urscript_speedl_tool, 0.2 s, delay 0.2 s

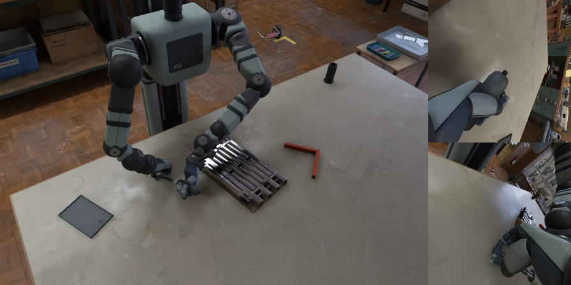R -175 942 753, 4 100 -4, 68 0 74, 0, tips 16 33 91, 16 43 90, 6 37 53, -8 36 48. L -110 873 628, -63 -20 -75, -21 -89 41, 0, tips 31 -54 86, 16 -28 62, 5 -27 61, -7 -25 57. Base. Camera 939, 1 71 70, 100 -1 0

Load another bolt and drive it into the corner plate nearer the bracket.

speedl(in_tool([0.000, 0.000, 0.000, 0.00, 0.00, 0.00]), a=5) # right
rq_move(254) # right
set_thumb([0.004, 0.004, -0.005]) # right
set_index([0.000, 0.004, 0.005]) # right
set_middle([0.000, 0.000, 0.000]) # right
set_ring([0.000, 0.000, 0.000]) # right
speedl(in_tool([0.002, -0.014, -0.003, 0.00, 0.00, 0.00]), a=5) # left
rq_move(255) # left
set_thumb([0.000, 0.000, 0.000]) # left
set_index([0.000, 0.000, 0.000]) # left
set_middle([-0.002, 0.004, -0.009]) # left
set_ring([0.000, 0.000, 0.000]) # left
set_base([0.000, 0.000, 0.00])
